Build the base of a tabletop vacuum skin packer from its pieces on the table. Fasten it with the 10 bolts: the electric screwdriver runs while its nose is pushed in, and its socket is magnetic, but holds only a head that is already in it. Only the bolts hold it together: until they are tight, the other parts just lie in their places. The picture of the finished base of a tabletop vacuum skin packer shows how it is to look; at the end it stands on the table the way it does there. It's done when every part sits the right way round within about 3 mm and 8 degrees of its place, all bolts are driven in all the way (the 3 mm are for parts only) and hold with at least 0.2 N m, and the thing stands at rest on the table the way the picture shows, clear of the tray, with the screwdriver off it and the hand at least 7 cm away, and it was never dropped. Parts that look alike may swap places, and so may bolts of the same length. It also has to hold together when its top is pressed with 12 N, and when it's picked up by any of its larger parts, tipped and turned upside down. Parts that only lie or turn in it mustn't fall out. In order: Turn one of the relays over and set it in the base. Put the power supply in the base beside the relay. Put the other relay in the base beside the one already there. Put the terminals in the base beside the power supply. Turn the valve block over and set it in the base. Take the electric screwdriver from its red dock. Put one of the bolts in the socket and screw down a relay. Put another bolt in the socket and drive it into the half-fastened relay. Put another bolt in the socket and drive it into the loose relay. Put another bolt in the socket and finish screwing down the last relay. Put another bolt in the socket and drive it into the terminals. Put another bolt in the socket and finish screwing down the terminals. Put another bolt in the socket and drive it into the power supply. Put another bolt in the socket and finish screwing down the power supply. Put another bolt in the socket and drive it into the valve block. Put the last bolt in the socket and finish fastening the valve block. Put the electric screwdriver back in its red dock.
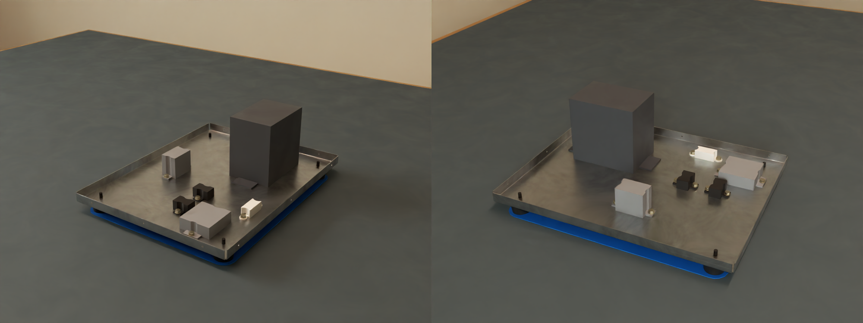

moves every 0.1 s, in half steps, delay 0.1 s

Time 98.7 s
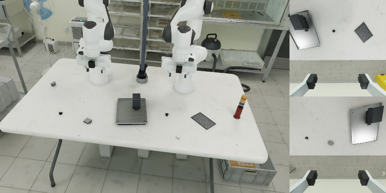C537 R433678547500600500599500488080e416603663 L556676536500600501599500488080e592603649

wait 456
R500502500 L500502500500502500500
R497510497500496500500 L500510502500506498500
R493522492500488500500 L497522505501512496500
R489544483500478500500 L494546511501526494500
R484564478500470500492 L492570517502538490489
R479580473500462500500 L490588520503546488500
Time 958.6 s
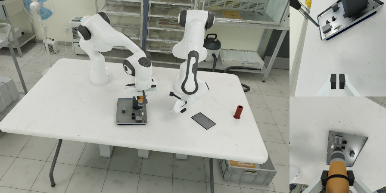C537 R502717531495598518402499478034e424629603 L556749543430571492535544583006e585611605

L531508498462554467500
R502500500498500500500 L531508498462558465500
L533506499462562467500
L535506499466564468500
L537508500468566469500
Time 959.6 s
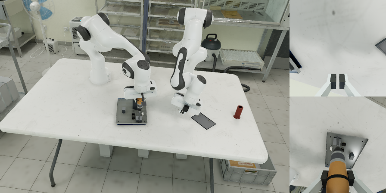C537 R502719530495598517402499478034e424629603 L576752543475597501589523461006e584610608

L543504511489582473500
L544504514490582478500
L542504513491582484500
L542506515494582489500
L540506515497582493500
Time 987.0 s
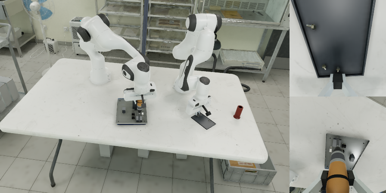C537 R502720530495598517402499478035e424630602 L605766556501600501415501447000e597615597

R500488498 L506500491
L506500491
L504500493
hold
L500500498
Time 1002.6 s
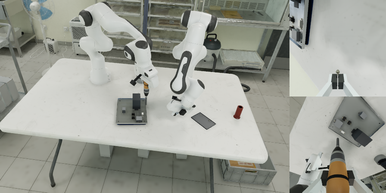C537 R514697543514598511440499580035e426615621 L557754540446584496572549549002e589613600

R535504508 L465492503536444530500
R535502508 L467492503538448531500
R532502505 L466494505540452531500
R530502504 L468494507540456531500
R528502504 L470494508540462531500
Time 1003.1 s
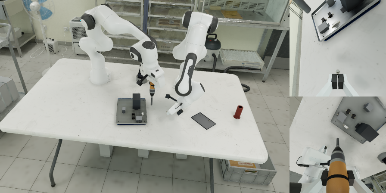C537 R522699544514598511440499580035e429618618 L548752540429570493529538588002e590614599

R525500505 L470492508540466533500
R523502505 L467490509538470535500
R522502503 L467488511531476537500
R520500504 L467488511524480540500
R516500503 L463488512517486543500
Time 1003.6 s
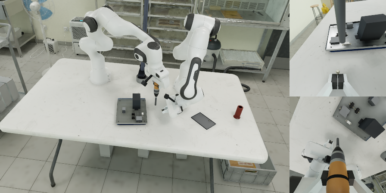C537 R529699545514598511440499580035e432621615 L538749543411544489491507599002e594617593

R510500502 L465488513510492541500
R508500502 L473492513502496531500
R508498502 L484496509498498520500
R508500502
R506500499
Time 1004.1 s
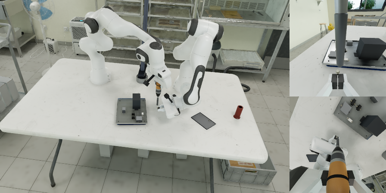C537 R532700546514598511440499580035e433622614 L532746545404522486486500599002e598622587

L502500500500500500500
hold
L500500502500498500500
hold
L500500500
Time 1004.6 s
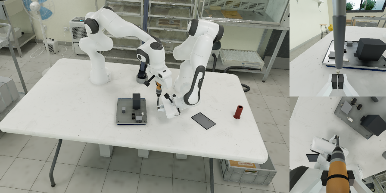C537 R532700546514598511440499580035e434622614 L532746545404522485485500599002e598622588

hold
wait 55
R500502498
R499508496
R498510498
R500508500
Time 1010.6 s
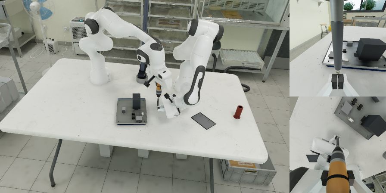C537 R532702545514598511440499580035e434622613 L532746545404522485485500599002e598622588

R500506500
R500506500
hold
R500500500
R500500500
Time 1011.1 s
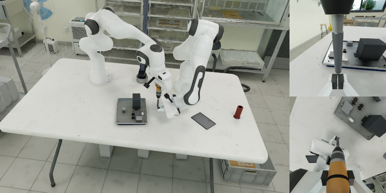C537 R532703545514598511440499580035e434623613 L532746545404522485485500599002e598622588

R500502500
hold
R500502500500496500500
R500500500500482500500
R500502500500468500500 L500498500
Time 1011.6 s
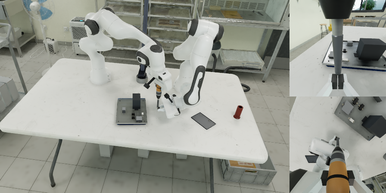C537 R532704545513598512436500576035e434623612 L532747545404522485485500599002e598622588

R500502500500462500500
R500500500500462500500
R500500500500462500500
R500502500500462500500
R500502502500464500500
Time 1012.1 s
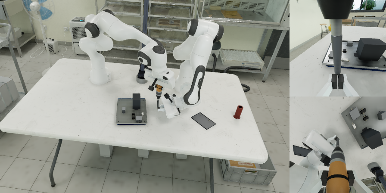C537 R532704545508598515412499548035e435626609 L532746545404523485485500599002e598622588

R500500502500464500500
R500500500502464500500
R502500500502462500500
R502500502500462500500
R502500502500464500500
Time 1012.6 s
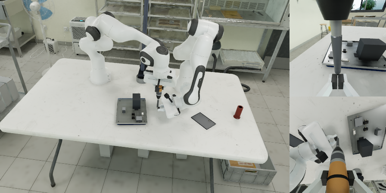C537 R532704546501599517401499514035e436629606 L532746545404523486485500599002e598622588

R500500500502464498500
R498500500502462498500 L500500500
R500500502500462500500
R502500502500468500500
R502498500502484500500
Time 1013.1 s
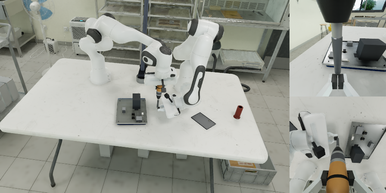C537 R532704546495599516402499480035e437632604 L532746545404522485485500599002e598622588

R500498500
hold
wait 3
R500498500e505496505
hold
hold
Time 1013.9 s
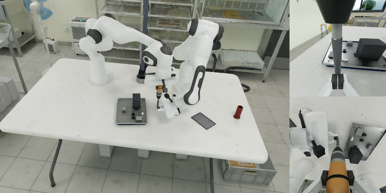C537 R532704546495598517402499478035e438631605 L532746545404522485485500599002e598622588

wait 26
R500496500
hold
hold
hold
hold
hold
hold
hold
hold
hold
hold
hold
hold
hold
hold
hold
hold
hold
hold
R500498500
hold
hold
hold
hold
hold
hold
hold
hold
hold
hold
hold
hold
hold
hold
hold
hold
L500502500500500500514
L500502500500500500511
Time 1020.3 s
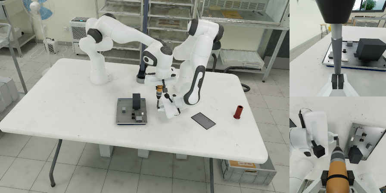C537 R532704546495598517402499478035e438631605 L532746545404522485485500599002e598622588

hold
hold
hold
hold
hold
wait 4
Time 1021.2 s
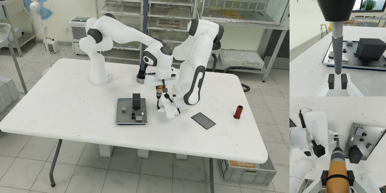C537 R532704546495598517402499478035e438632605 L532747545404522485485500599013e598622587

hold
hold
hold
hold
hold
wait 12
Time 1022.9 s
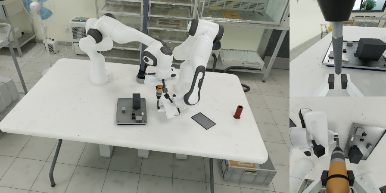C537 R532704546495598517402499478035e438632605 L532747545404522485485500599013e598622587

hold
hold
hold
hold
hold
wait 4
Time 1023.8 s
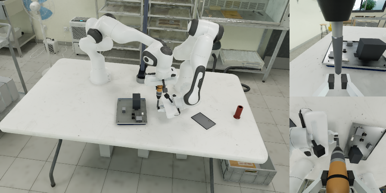C537 R532704546495598517402499478035e438632605 L532747545404522485485500599013e598622587

hold
hold
hold
hold
hold
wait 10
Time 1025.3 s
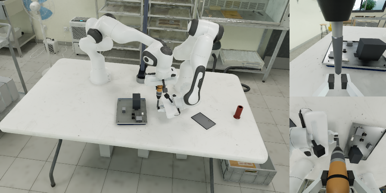C537 R532704546495598517402499478035e438632605 L532747545404522485485500599013e598622587

hold
hold
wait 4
R500492500 L504498501
R496488501 L510498502
R482488500 L522496501500500498500
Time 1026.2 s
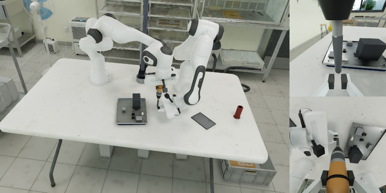C537 R532703546495598517402499478035e438631605 L533746546404522485485500599013e599622588

R462496496 L533496501502502492500
R438512493 L544498497500502482500
R418528491500500500500 L551502492496506469497
R408534489 L552504487488512459507
R410534489 L548506486479518453505
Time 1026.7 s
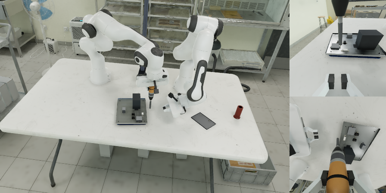C537 R514708544495598517402499478035e428624609 L545746544410541489491506599012e597616596

R424538492 L544508487469524454500
R444540496 L539508490460530457500
R467534499 L537508491457536460500
R484522501 L534506493457540464500
R494512501 L536508495458544466500
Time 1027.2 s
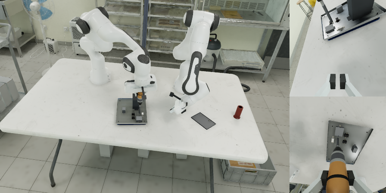C537 R501717543495598517402499478035e422622610 L556748542428569492527539588008e593612603

R498504500 L533506497460550467500
L535506499464554468500
L537508500464556468500
L538508502464558468500
L538506502466560468500
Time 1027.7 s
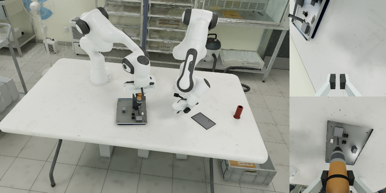C537 R501718543495598517402499478035e422622610 L566750541448585496575548545008e591611605

L541506501470564469500
L542508503474568470500
L542506505476570470500
L541506507480572469500
L543508509484574470500
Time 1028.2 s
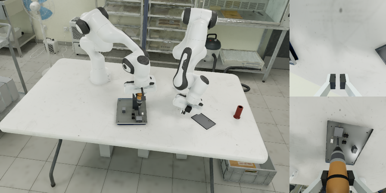C537 R501718543495598517402499478035e422622610 L577752542472596499593528478008e591610607

R500500500 L543508511488578471500
L544506514489578473500
L546506514490580478500
L548506516494580482500
L545506518495582487500
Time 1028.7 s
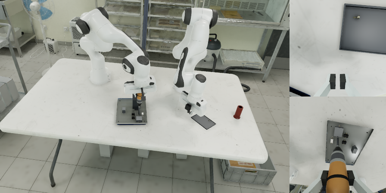C537 R501718543495598517402499478035e422622610 L590754546495600502555504416008e592609608

L545506520496580491500
L545506520497580495500
L541504521498578498500
L538504524500576500500
L537506526500574500500
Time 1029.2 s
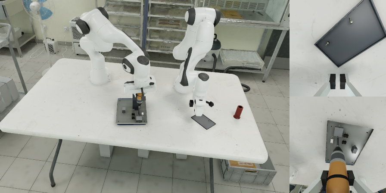C537 R501718543495598517402499478035e422622610 L601755551500600501481501402008e597609610

L537508526500572500500
L536508524500568500500
L530510523500562500500
L523516517500546500500
L514522509500530500500
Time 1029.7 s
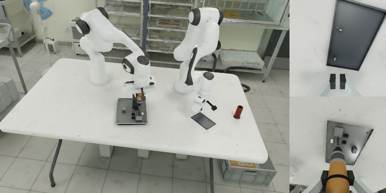C537 R501718543495598517402499478035e422622610 L609758558500600500429500430008e602610609

L507518504500514500500
L502512500
L500504500
hold
L500500500
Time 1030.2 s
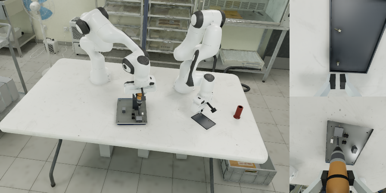C537 R501718543495598517402499478035e422622610 L610761558500600500424500435008e604611606

hold
hold
hold
hold
hold
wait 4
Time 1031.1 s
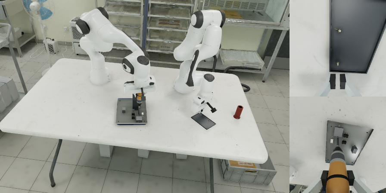C537 R501718543495598517402499478035e422622610 L610761558500600500424500435008e604611606

hold
hold
hold
hold
hold
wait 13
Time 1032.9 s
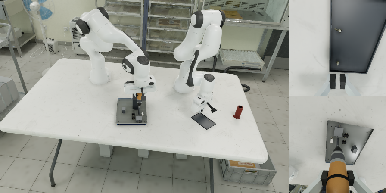C537 R501718543495598517402499478035e422622610 L610761558500600500424500435008e604611606

hold
hold
hold
hold
hold
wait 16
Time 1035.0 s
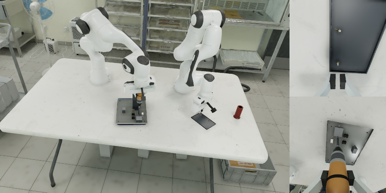C537 R501718543495598517402499478035e422622610 L610761558500600500424500435008e604611606

hold
hold
hold
hold
hold
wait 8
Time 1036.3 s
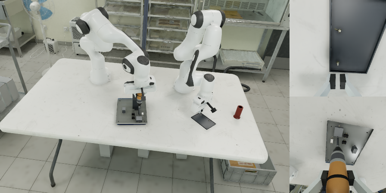C537 R501718543495598517402499478035e422622610 L610761558500600500424500435008e604611606

hold
hold
hold
hold
hold
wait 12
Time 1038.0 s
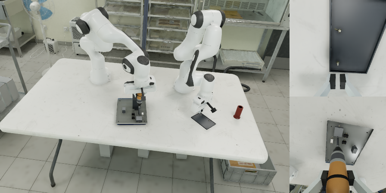C537 R501718543495598517402499478035e422622610 L610761558500600500424500435008e604611606

hold
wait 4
R502502502
R502504502
R502506500
R500506498
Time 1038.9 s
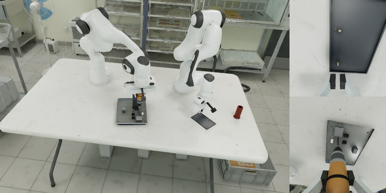C537 R501719543495598517402499478035e422622610 L610761558500600500424500435008e604611606

R500506500
R500506500
R500506498
R500506498
R500504498
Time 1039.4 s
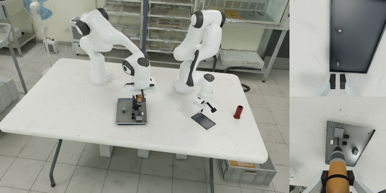C537 R501722543495598517402499478035e422623609 L610761558500600500424500435008e604611606

R500502500
R500502500
R500502500
R500502500
R500502500
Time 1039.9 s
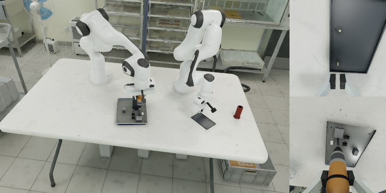C537 R501722543495598517402499478035e422624608 L610761558500600500424500435008e604611606

hold
hold
hold
hold
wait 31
R500502500
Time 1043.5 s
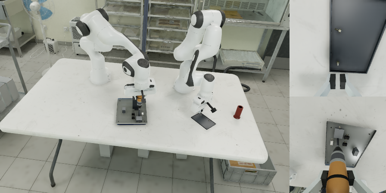C537 R501723543495598517402499478035e423624608 L610761558500600500424500435008e604611606

R500506500
R500510500
R500510500
R500512500
R500508500500500498500
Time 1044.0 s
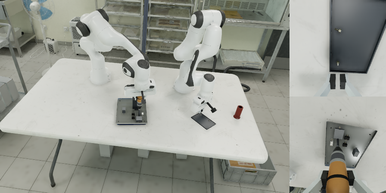C537 R501724543495598517402499478035e423625607 L610761558500600500424500435008e604611606

hold
R500508502
hold
hold
hold
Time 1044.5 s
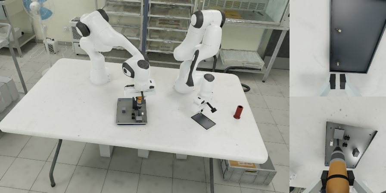C537 R501725543495598517402499478035e423625607 L610761558500600500424500435008e604611606

R500508502
hold
hold
R500508500
R500510500
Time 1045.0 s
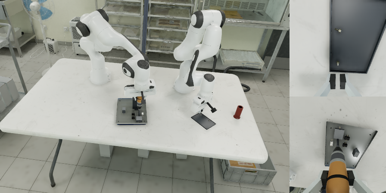C537 R501725543495598517402499478035e423625607 L610761558500600500424500435008e604611606

hold
R500508502
hold
hold
hold
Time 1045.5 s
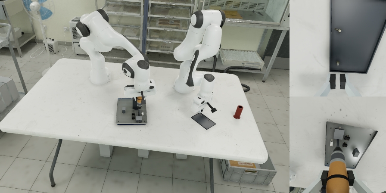C537 R501725543495598517402499478035e423625607 L610761558500600500424500435008e604611606

R500510502
hold
hold
hold
hold
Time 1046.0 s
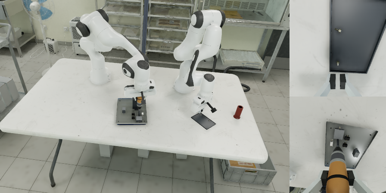C537 R501725543495598517402499478035e423625607 L610761558500600500424500435008e604611606

hold
hold
hold
hold
R500510502
